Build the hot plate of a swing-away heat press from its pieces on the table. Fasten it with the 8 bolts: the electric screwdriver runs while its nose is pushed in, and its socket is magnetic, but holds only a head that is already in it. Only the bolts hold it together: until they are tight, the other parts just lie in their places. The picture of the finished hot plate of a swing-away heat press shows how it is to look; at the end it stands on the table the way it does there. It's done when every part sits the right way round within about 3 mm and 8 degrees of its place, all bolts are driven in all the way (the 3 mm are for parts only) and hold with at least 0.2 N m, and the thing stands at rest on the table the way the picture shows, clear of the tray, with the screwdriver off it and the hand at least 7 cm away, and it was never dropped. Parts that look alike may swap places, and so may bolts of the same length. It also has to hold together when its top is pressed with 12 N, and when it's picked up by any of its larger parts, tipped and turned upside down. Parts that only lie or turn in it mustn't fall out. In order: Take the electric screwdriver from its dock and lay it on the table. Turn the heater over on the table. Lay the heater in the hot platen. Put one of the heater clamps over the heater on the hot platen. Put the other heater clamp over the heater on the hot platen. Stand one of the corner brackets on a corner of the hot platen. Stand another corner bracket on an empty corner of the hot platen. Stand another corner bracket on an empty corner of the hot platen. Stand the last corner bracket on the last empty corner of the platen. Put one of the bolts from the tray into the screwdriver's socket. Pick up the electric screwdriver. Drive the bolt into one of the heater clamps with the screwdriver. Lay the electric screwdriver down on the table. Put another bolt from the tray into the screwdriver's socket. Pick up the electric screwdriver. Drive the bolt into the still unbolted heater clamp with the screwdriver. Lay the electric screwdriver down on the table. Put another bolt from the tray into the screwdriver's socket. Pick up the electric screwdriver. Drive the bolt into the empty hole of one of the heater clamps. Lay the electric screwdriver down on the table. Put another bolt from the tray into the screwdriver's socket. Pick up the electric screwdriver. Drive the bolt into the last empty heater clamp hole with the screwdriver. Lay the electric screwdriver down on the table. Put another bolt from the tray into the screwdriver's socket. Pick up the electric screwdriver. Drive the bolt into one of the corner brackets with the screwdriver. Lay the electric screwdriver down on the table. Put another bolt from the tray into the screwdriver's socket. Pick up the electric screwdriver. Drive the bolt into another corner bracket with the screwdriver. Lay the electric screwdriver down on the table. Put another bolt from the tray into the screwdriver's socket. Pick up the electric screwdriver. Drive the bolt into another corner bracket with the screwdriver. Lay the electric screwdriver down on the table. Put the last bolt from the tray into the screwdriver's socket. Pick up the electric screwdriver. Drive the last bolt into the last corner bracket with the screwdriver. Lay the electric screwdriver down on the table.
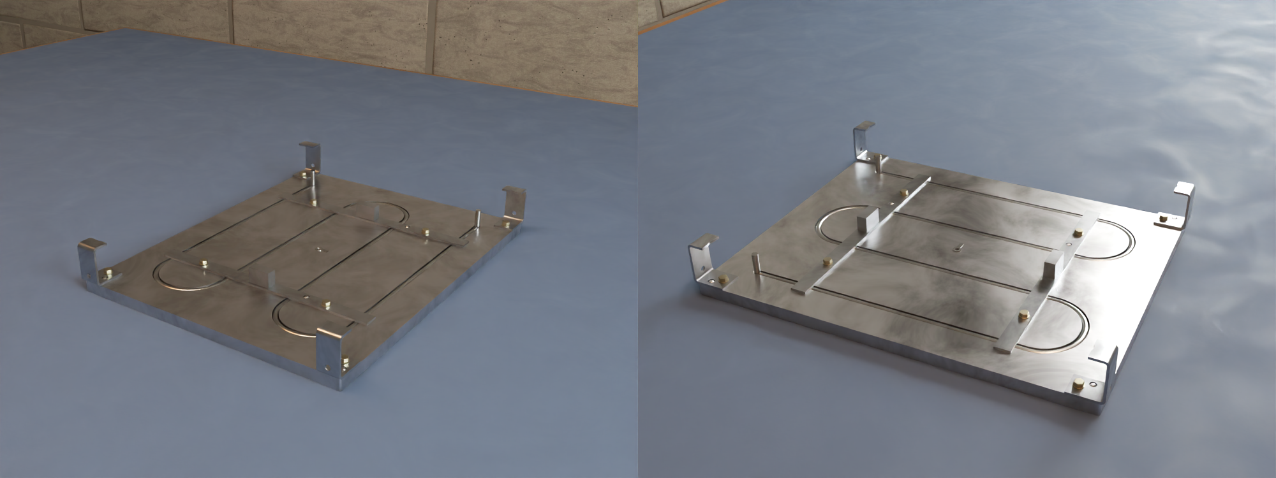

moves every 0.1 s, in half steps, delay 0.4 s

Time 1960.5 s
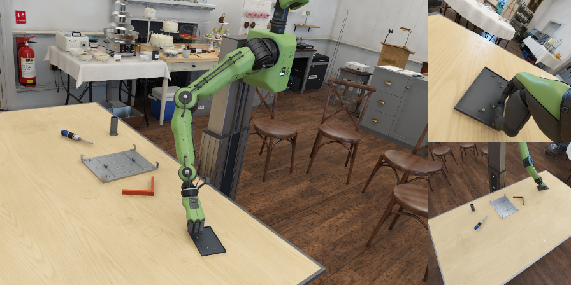C524 R516722538503600497534496406003t518534607i518560608m507544574r490540566e492619605

hold
hold
hold
hold
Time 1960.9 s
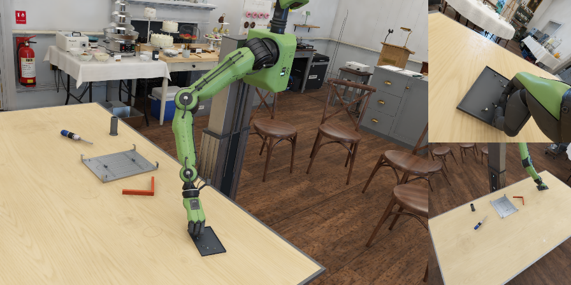C524 R517723539503600496533496406003t518534607i518560608m507544574r490540566e492620606

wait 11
R500500500500504500500
R502502500504516501500
R502502498506528503500
R502502498506532503500
R502500498506532503500
R502500500504532503500
R502500500504532503500
R506502501502528502500
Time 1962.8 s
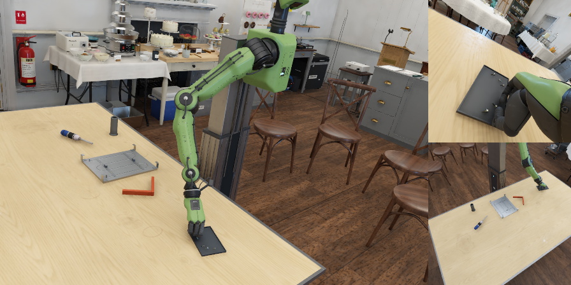C524 R517723539502600498523498403003t518534607i518560608m507544574r490540566e493620606

R510502500500520500500
R510506500500508500500
R506508499500498500500
R502506500
